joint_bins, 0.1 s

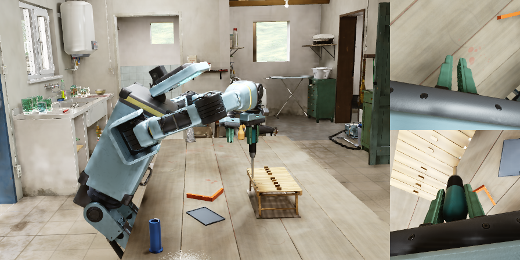R joints 143 28 -98 88 -70 94 108, 535 -137 1048, 0 -1 -100, -75 -66 0, 31. L joints 133 63 -98 112 -69 76 -3, 469 254 959, 0 -34 -94, -77 -60 22, 10. Torso joints 376. Base. Camera 319 -1681 1416, -2 98 -20, 100 1 -3

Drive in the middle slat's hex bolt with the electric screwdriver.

128 128 128 128 128 128 128 0 128 128 128 128 128 128 128 24 128 128 128 128
